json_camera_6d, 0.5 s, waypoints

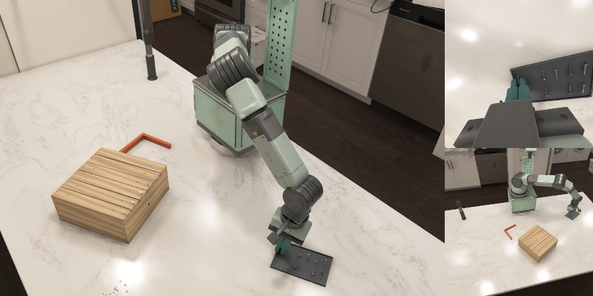R 161 269 1094, -12 73 68, 86 41 -29, 6. Camera 913, 0 -78 -62
{"arm": {"position": [0.161, 0.269, 1.094], "rotation": [0.489, -0.549, 0.678, 0.864, 0.414, -0.287], "gripper": 0.006}}

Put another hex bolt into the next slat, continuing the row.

{"arm": {"position": [0.020, 0.211, 1.083], "rotation": [0.720, -0.062, 0.691, 0.519, 0.709, -0.477], "gripper": 0.000}}
